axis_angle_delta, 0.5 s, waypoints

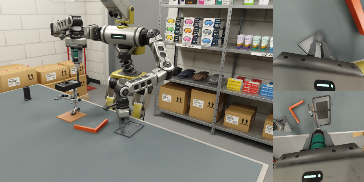R 458 -47 326, 1 -1 -100, 0 -100 1, 34. L 506 271 17, 0 0 -100, -74 -68 0, 17. Base. Camera 1419 835 595, -83 -44 -33, -48 88 2

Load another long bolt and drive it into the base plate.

right position: 0.0 0.0 0.1; gripper: 0.0
left position: 0.0 0.0 -0.1; rotation: 0.04 0.16 -0.99 0.1; gripper: 2.2
